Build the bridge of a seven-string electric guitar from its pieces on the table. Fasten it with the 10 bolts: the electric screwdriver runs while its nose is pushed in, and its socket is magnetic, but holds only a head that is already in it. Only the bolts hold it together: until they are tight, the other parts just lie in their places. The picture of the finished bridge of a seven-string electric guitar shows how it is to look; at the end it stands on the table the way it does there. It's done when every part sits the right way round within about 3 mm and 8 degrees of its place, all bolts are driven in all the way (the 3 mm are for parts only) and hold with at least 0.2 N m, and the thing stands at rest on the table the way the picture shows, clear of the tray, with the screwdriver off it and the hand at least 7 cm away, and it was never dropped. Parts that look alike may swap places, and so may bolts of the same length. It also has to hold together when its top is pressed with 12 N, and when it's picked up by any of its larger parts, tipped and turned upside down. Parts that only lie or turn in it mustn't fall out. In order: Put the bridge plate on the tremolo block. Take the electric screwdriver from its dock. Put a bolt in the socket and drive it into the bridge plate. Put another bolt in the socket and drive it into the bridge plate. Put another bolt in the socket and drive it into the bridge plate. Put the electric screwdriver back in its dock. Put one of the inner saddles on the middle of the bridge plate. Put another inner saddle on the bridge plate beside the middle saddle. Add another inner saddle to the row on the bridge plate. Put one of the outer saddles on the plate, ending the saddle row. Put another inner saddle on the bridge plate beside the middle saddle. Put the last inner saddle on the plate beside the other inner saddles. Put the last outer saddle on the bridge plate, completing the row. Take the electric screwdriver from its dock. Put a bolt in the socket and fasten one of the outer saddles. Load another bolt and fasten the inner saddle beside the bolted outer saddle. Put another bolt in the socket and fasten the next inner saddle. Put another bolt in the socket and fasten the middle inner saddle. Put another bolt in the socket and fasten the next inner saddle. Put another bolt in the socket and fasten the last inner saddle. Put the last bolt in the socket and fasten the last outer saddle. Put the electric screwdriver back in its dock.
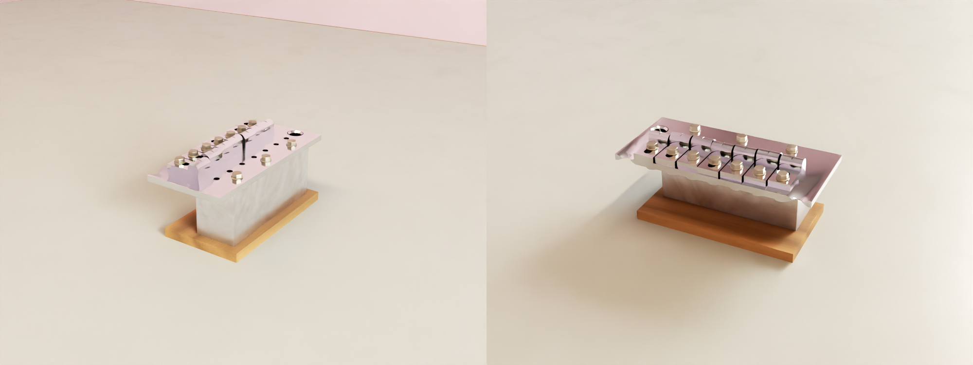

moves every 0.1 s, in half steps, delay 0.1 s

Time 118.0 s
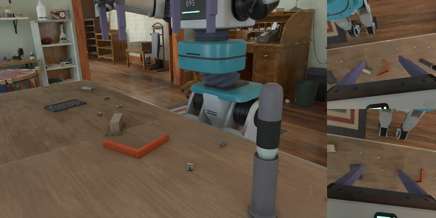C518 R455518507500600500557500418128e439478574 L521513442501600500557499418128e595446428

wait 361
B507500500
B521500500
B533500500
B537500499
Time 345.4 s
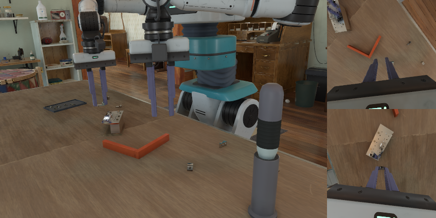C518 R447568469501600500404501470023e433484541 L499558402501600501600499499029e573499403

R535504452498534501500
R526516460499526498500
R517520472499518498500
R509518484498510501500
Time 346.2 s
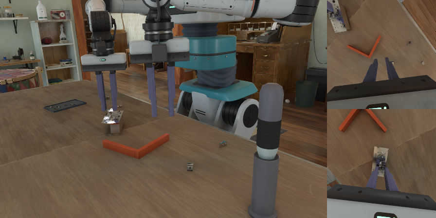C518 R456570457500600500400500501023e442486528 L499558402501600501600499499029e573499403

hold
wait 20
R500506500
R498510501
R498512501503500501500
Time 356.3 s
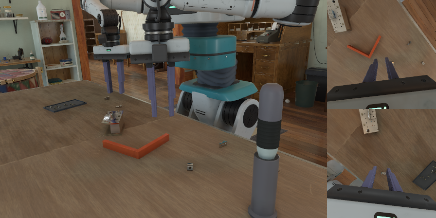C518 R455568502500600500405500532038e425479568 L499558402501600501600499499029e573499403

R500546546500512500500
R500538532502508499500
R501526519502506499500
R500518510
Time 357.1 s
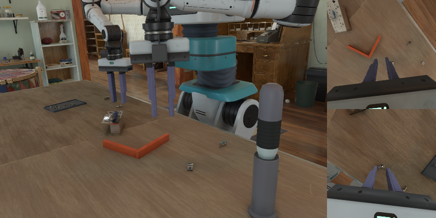C518 R455580514501600500409501542035e424485577 L499558402501600501600499499029e573499403

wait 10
R500502500
R500510500
R500516500
R500520500
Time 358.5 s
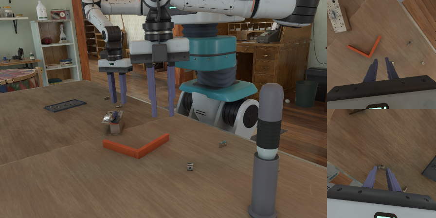C518 R455581514501600500409501542035e424485577 L499558402501600501600499499029e573499403

R499518498
R499512498
R502506499
R502504499
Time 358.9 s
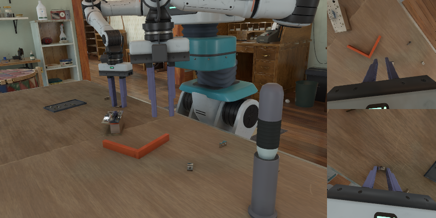C518 R455585514501600500409501542035e424488576 L499558401501600501600499499029e573499403

R500502500
R500502500500500500465
hold
hold
hold
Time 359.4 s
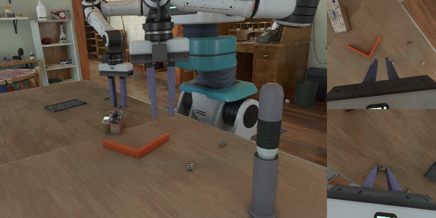C518 R455585513500600500409500542024e424488575 L499558402501600501600499499029e573499403

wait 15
R500498500
R502494499
R501486494
R503476486500496500500e500480490
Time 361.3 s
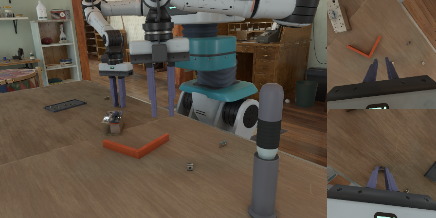C518 R455584513501600500409500542023e424487575 L499558402501600501600499499029e573499403

R502464474500492500500
R504456466500490500500
R503450454500488500500
R501446441500484500500
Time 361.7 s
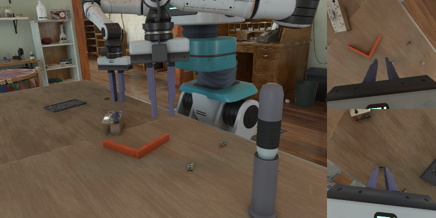C518 R456576507500600500407501536023e425482570 L499558401501600501600499499029e573500403

R501448430500482500500
R503456418500482500500
R502468414500482500500
R499478413500482500500
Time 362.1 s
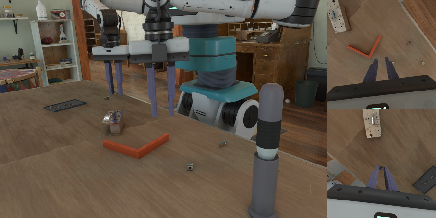C518 R456566493501600500403500525023e427479560 L499558402501600501600499499029e573500403

R499490413498482501500
R500500411498482501500
R500510418498484501500
R501516430497486499500
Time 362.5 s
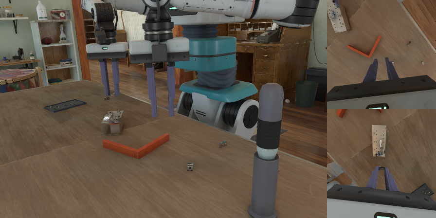C518 R456563474501600501401501511023e433480543 L499558402501600501600499499029e573500403

R499518445496488501500
R497522461497492502500
R495520475498496501500
R497516488500498500500
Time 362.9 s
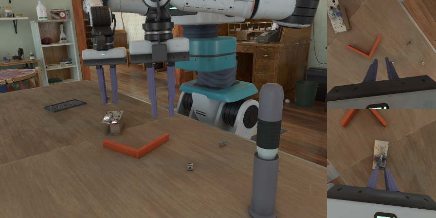C518 R456567462501600500400501502023e438484533 L499558402501600501600499499029e573500403

R499510496
hold
R500502500
hold
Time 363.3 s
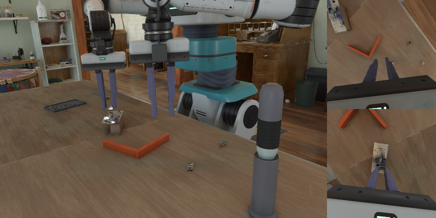C518 R456569460501600500400501501023e440486531 L499558402501600501600499499029e573500403

hold
hold
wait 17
R502506499
R502510499501498502500
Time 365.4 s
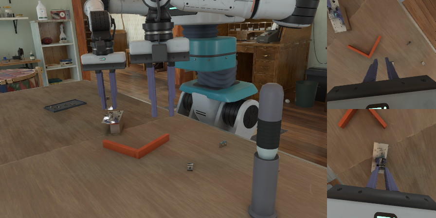C518 R456570460501600500400501501023e439486531 L499558402501600501600499499029e573500403

R502514499503498501500
R501516497
R499514498
R499508498
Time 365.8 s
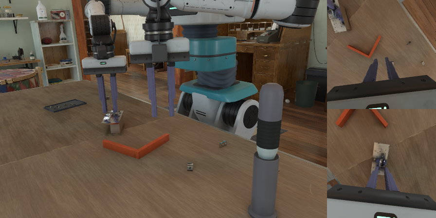C518 R456573460501600502400501500023e441488530 L499558401501600501600499499029e573500403

R502504499
R502504499
R502504499
hold
R502504499
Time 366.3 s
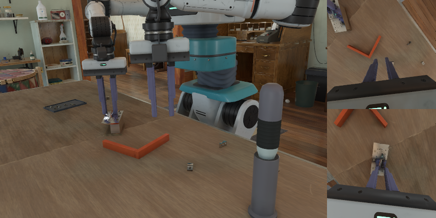C518 R456574459500600501400500501023e441489530 L499558402501600501600499499029e573500403

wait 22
R502502499500500500515
R502502499500500500506
hold
hold
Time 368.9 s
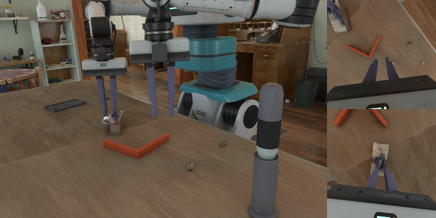C518 R456574459500600502400500501023e441489530 L499558402501600501600499499029e573500403

hold
R503500498
hold
R500496500
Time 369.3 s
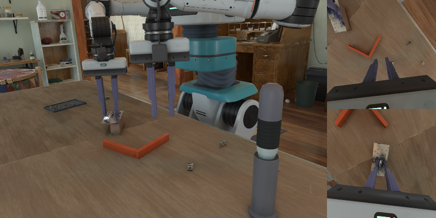C518 R456574459500600501400500501029e441489529 L499558402501600501600499499029e573500403

R498490501
R498480501
R498476501
R498480501
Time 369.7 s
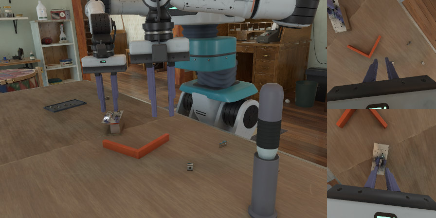C518 R456571459500600501400500500029e441487530 L499558401501600501600499499029e573500403

R498486501
hold
hold
hold
